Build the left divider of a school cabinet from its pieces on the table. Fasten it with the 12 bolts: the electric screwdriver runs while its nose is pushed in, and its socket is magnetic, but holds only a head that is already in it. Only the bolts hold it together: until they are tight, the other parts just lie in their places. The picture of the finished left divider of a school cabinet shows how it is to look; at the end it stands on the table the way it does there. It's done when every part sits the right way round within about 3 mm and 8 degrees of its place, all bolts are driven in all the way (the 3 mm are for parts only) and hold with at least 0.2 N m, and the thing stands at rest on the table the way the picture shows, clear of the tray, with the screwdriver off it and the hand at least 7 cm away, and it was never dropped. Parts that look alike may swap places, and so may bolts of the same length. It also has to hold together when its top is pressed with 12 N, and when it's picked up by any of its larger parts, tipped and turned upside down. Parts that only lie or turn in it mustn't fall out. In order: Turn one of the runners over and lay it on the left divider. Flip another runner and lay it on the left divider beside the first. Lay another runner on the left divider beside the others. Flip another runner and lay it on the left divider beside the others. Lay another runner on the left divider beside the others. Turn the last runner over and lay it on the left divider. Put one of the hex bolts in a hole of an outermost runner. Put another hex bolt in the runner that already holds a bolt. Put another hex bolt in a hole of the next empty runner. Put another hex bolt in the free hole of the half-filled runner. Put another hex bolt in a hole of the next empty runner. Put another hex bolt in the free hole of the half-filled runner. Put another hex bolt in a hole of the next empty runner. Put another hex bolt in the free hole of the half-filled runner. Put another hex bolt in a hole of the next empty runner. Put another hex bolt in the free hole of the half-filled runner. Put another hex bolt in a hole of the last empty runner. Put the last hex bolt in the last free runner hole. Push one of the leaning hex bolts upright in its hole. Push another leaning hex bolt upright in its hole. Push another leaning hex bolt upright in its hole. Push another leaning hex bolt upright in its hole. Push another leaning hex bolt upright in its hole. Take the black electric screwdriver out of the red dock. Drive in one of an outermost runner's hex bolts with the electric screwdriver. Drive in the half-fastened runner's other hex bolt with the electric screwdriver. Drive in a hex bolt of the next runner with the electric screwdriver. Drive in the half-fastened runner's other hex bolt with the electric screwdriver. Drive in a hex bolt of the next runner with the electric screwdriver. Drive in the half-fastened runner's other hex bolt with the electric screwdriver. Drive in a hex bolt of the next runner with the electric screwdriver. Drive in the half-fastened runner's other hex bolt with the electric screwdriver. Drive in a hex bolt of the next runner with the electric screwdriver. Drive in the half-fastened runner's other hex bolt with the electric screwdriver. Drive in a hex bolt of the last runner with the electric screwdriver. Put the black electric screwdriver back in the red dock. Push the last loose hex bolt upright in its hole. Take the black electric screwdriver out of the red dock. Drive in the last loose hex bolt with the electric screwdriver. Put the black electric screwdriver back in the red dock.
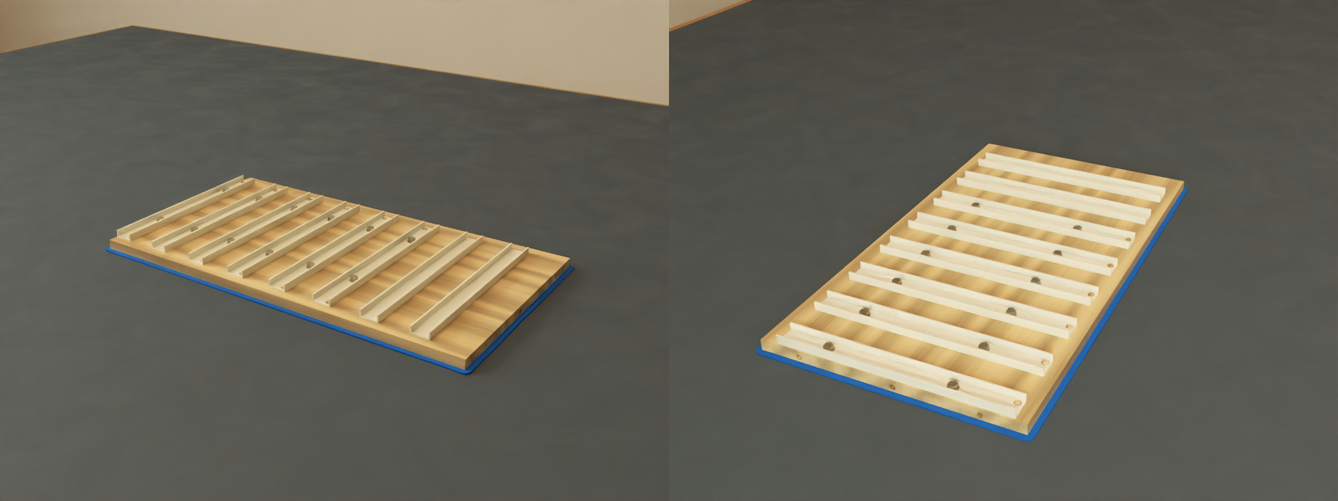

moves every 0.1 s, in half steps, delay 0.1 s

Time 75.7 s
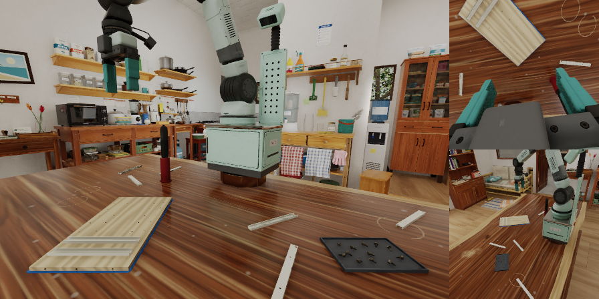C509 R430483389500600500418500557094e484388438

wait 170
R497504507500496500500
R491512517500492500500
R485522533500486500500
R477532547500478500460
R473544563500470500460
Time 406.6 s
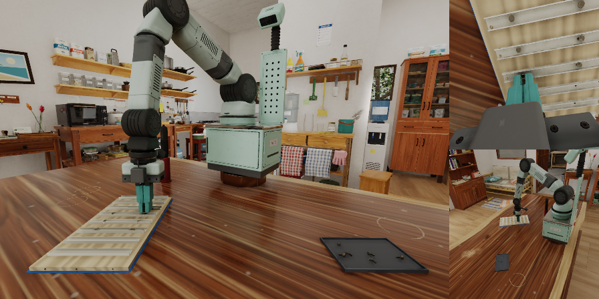C509 R446562378500600497400500500006e457427406

hold
hold
hold
R500502500
R500504500
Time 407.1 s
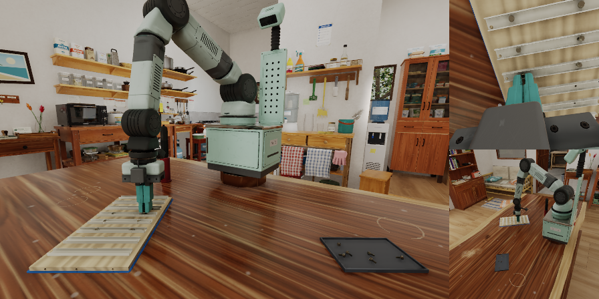C509 R446562378500600497400500500006e457427406

R500504500
hold
R500502500
R500502500
R500502500
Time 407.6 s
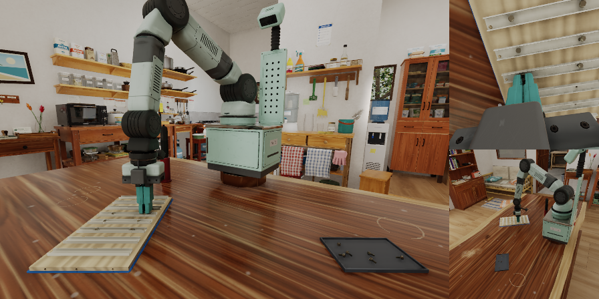C509 R446563378500600497400500500006e457427405

hold
hold
hold
hold
hold
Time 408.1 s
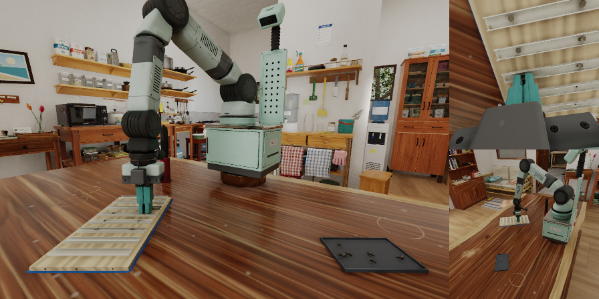C509 R446563378500600497400500500006e457427405

hold
hold
hold
hold
hold
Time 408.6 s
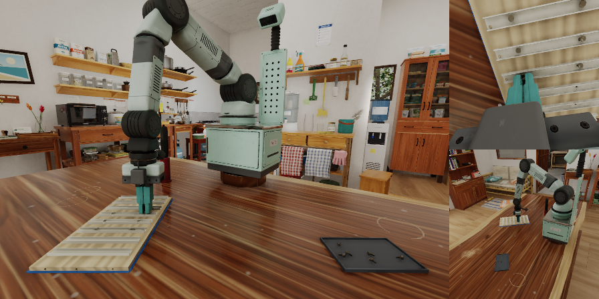C509 R446563378500600497400500500006e457427405

hold
hold
hold
hold
hold
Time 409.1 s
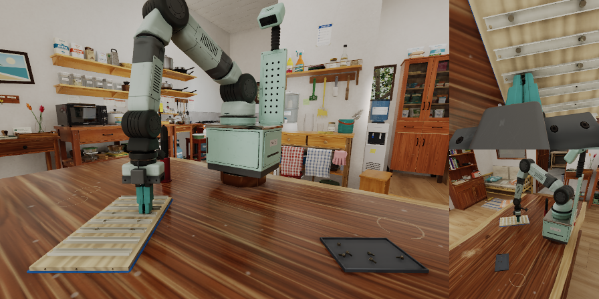C509 R446563378500600497400500500006e457427405

hold
hold
hold
hold
hold
hold
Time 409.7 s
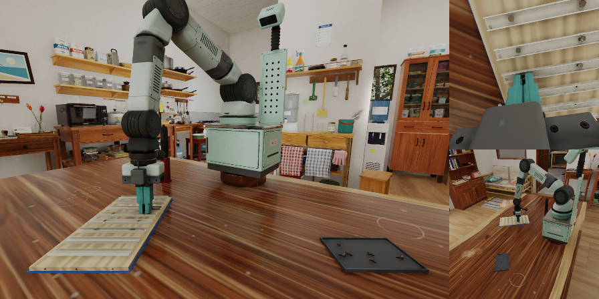C509 R446563378500600497400500500006e457427405

hold
hold
hold
hold
hold
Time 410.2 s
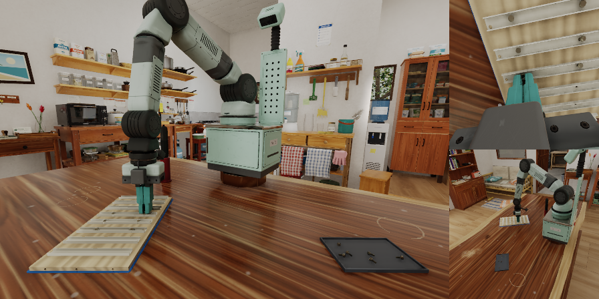C509 R446563378500600497400500500006e457427405

hold
hold
hold
hold
hold
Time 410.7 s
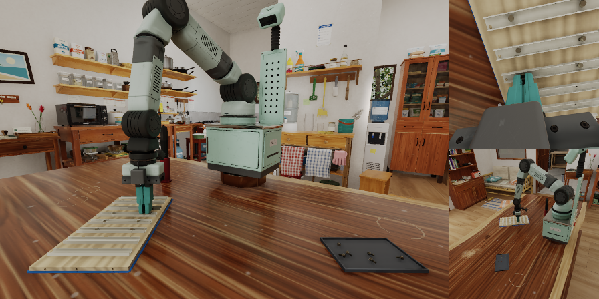C509 R446563378500600497400500500006e457427405

hold
hold
hold
hold
hold
hold
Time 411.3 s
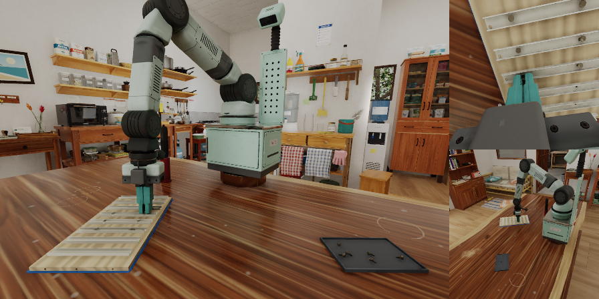C509 R446563378500600497400500500006e457427405

hold
hold
hold
hold
hold
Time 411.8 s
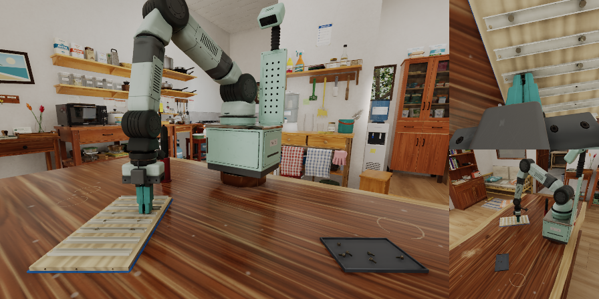C509 R446563378500600497400500500006e457427405

hold
hold
R500502500500500500523
hold
hold
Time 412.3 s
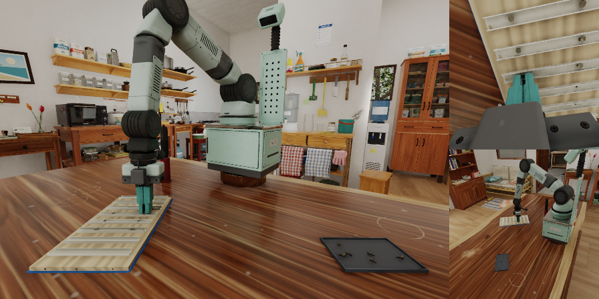C509 R446563378500600497400500500011e457427405

hold
hold
hold
hold
R503496501
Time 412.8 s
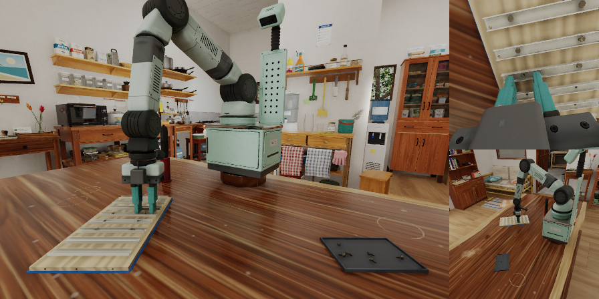C509 R445563378500600497400500500028e457427405

R504488500
R512478488502498499500
R528470476502492499500
R547468462504486500500
R561470454505484501500
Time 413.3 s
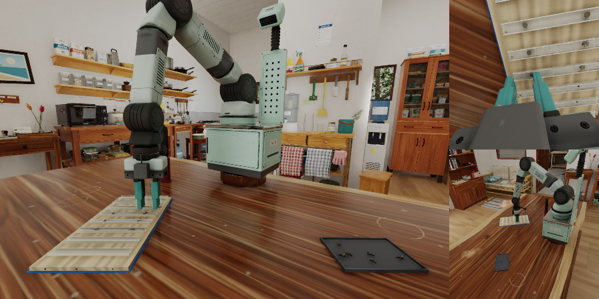C509 R452557373500600498400500494029e462423404

R576472445505480501500
R584476442507478500500
R591480441507478500500
R592482443505478501500
R592490452505478501500
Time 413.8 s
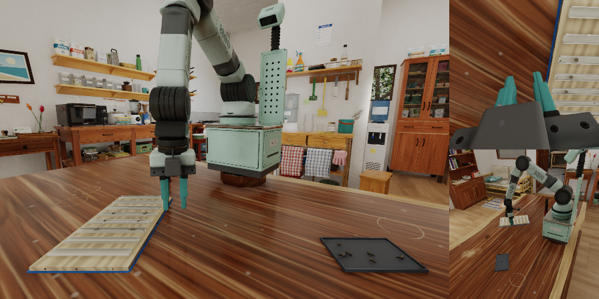C509 R474551358499600504403500475029e479420395

R596494454505478501500
R598496457505476501500
R599494459507476503500
R600496461507476503500
R598498465507478503500
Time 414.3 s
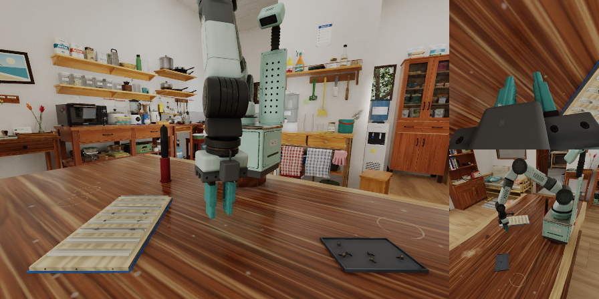C509 R498549348495599509410500456029e493422388

R596500470507478503500
R597500472504476502500
R598504474504476502500
R604508475505476504500
R600510480505478504500
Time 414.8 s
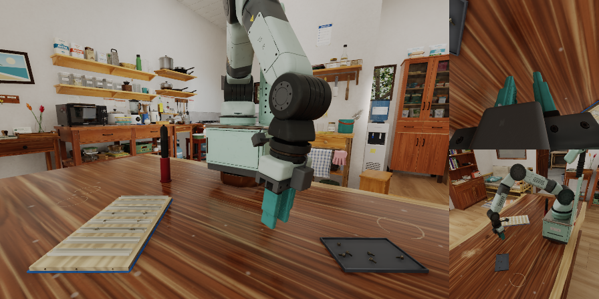C509 R528550339489599513423500436029e513430381

R605514484505476504500
R605514488505478504500
R611514491505478504500
R604514494503478505500
R599518494503478505500
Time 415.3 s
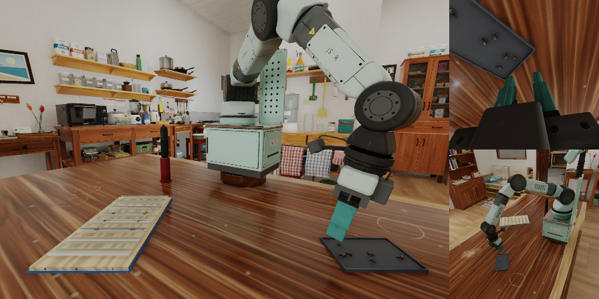C509 R554553336483597514437500422029e529439378

R597522498503478505500
R597526502502480503500
R575526504502484503500
R555524506501488502500
R530518503498494501500
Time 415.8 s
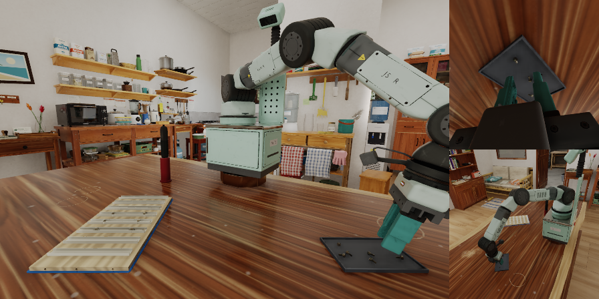C509 R579560337476596513452500412029e550456380

R512510500500496500500
R503504498
R500502500500500500500
hold
hold
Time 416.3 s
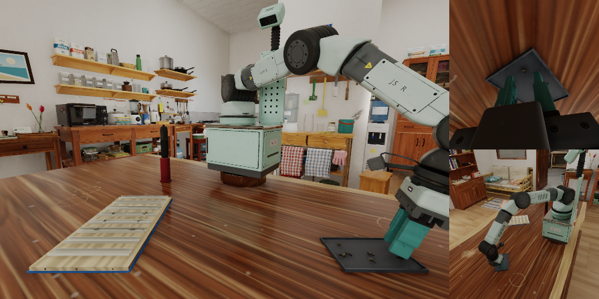C509 R580561337476596513454500411029e551458380

R500500500
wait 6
R500500500500500500483
R500504500
R499506498
R501508497
R501506497
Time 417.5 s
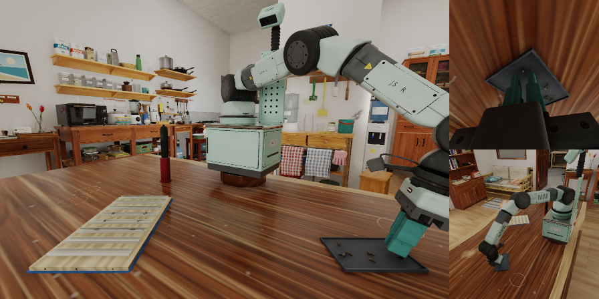C509 R580562337476596513454500411012e551459380

R500506500
R500506500
R500508500
R500506500
hold
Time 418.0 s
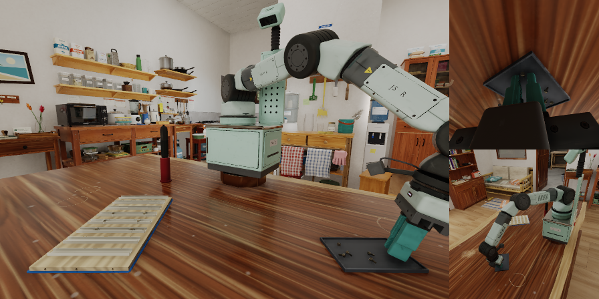C509 R580564336476596513454500411012e551461380

R499502503
hold
hold
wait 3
R500500500500502500495
hold
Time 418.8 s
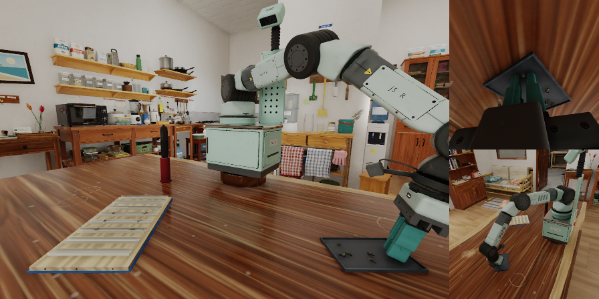C509 R580564337476596513454500411012e551461380

R500500500500500500500
hold
hold
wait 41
R500496500
R497492499500498500500
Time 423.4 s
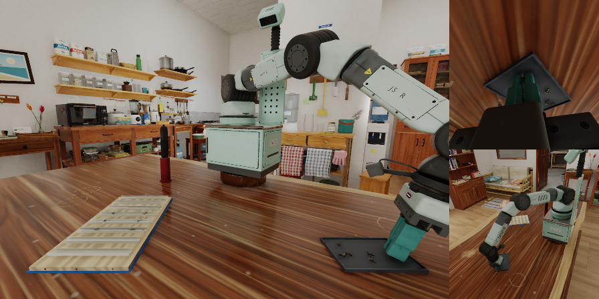C509 R580564337476596513453500412007e551461380

R497490499500488500500
R496490498500476500500
R496492498500464500500
R492496495500454500500
R491500496500450500500
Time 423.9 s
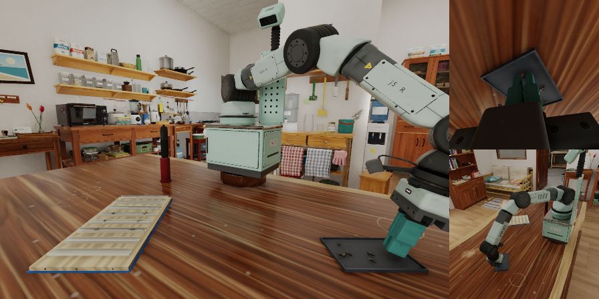C509 R579562336474596509468500405007e551457380

R490500495500448500500
R492500495500450500500e487482498
R492498495500450500500
R492500495500450500500
R493500497500452500500
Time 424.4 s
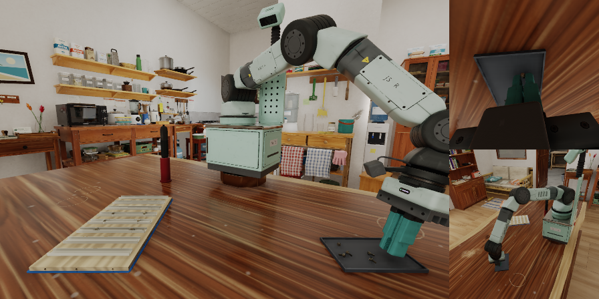C509 R577562335473596495521500402007e548451380

R495502499500462500500
R496506498500474500500
R497508499500486500500
R500506500
R500506500
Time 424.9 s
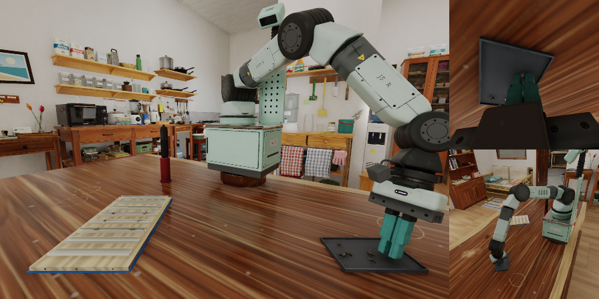C509 R576563334475596488546500411007e547449380

hold
R500504500
hold
R500502500
hold
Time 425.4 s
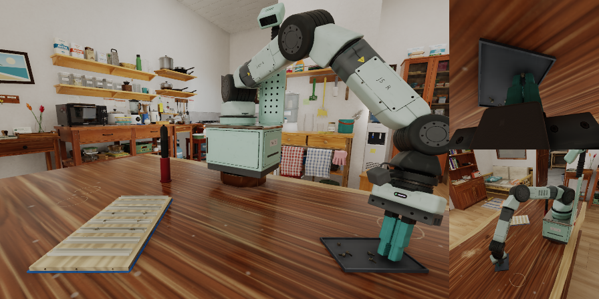C509 R576564334475596488545500411007e547450380

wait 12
R500500500500500500505
hold
hold
hold
hold
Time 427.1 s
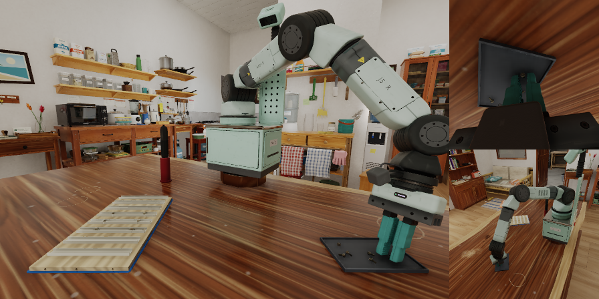C509 R576564334475596488545500411012e547450380

R500496500
R500492500
R500488500495500508500
R500484500489500521517
R500482500484500531500
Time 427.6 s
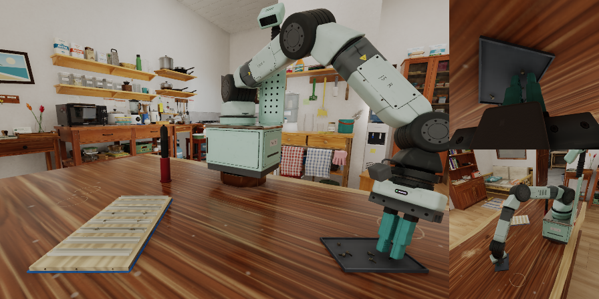C509 R576562334469594484545500411015e551449382

R497482499480500537500
R497486499479500543500
R497490499479500543500
R501494502479500543500
R503496501477500544500
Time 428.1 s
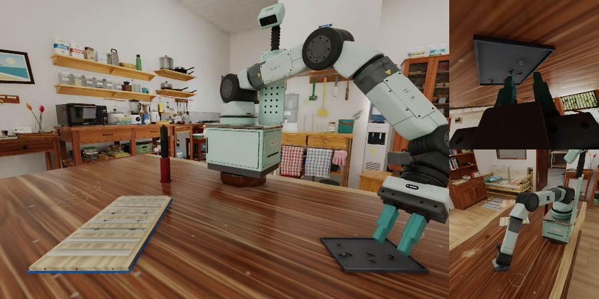C509 R575558334441574470545500411029e566455390

R507500503477500544500
R508502502478500541500
R509504504483500534500
R509504504488500526500
R507506503491500517500
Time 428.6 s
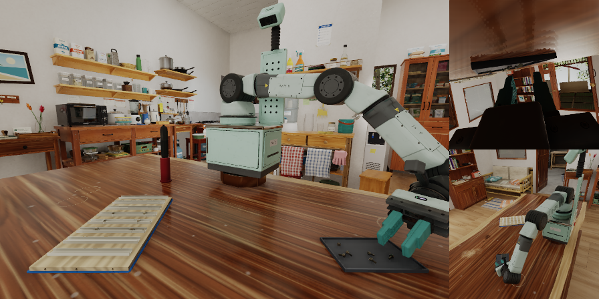C509 R578558335418540459545500411029e580481401

R504506502495500510500
R501504502
hold
hold
hold
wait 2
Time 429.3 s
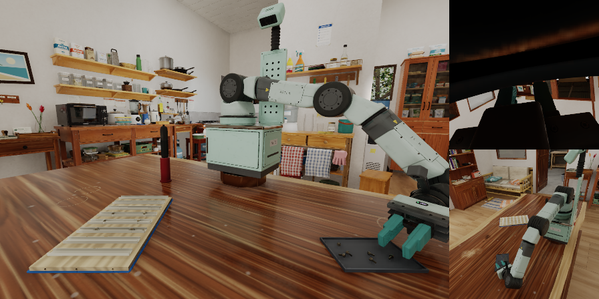C509 R578559336417536458545500411029e580486402

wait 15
R500500500500500500483
R502502499
R502506499500498500500
R500508500
R498508501
R500506500
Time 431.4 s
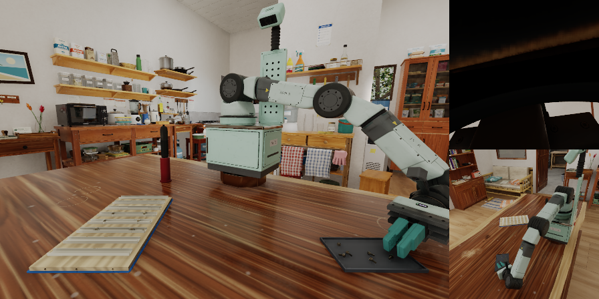C509 R578561335417536457546500411012e580487403

R500506500
R500506500
R500506500
hold
hold
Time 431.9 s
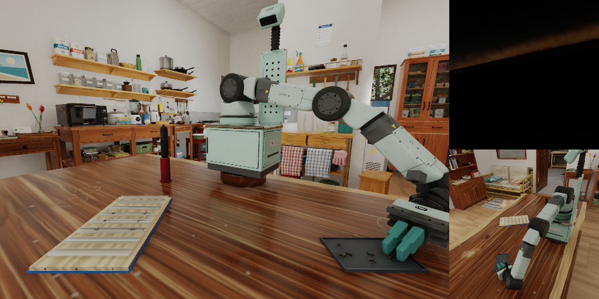C509 R578562335417536457546500411012e580489403

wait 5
R500500500500500500497
hold
R500500500500500500497
hold
hold
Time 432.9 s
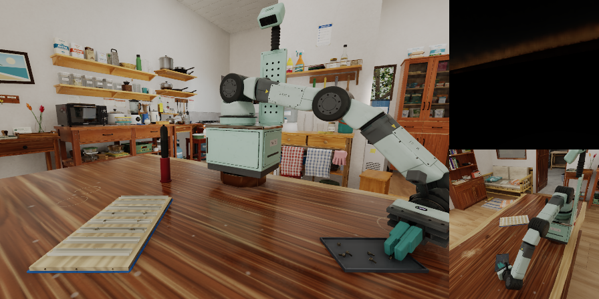C509 R578562335417536457546500411006e580489403

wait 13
R497494499
R491486501502502499500
R478476502502508496500
R458470504504514491500
R434466507506522487500
R416468511507530484500
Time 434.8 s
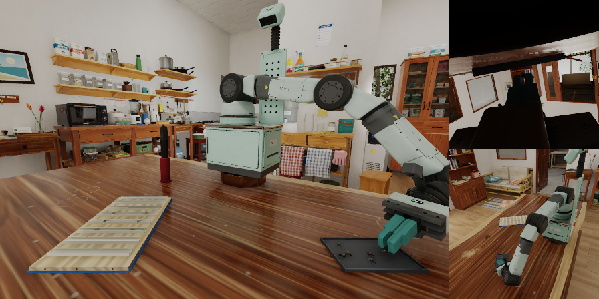C509 R573557336416539462541499409006e579479399

R402474512505534481500
R401480513505536478500
R394484514505538478500e417428452
R394486517503538477500
R395490519501538478500
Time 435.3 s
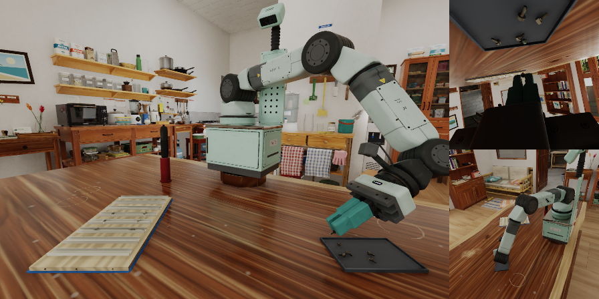C509 R544551339418557493508500400006e558453385

R395490519500538477500
R397490520497540476500
R404488523496538477500
R405492524496538477500
R401496525493540476500
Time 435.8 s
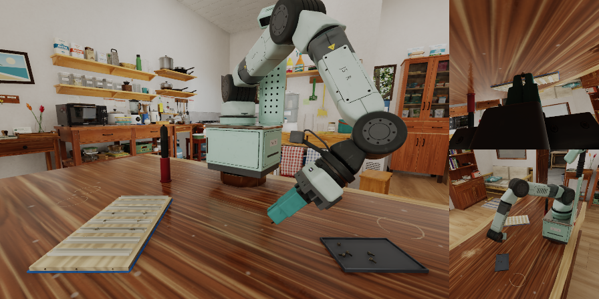C509 R520548344433572516476499403006e539441380

R400500528491540477500
R400502532490538480500
R399502537489538481500
R398498540486540480500
R400498539484540481500
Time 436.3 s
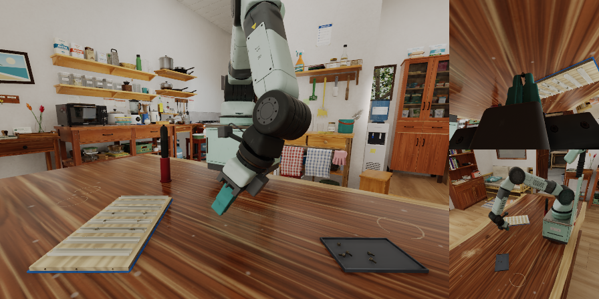C509 R493548353457586530443500418006e512431381

R403502537482538483500
R411504537482536485500
R413502541483538487500
R412504544481538488500
R407508547479538489500
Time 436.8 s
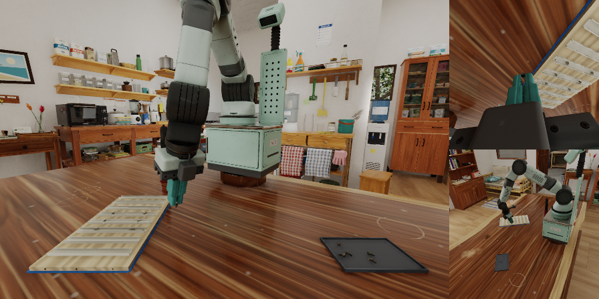C509 R464549364484596525415500447006e481422392

R406510549479538489500
R408512553479538492500
R406518554477538493500
R410524552478536495500
R423528546482532497500
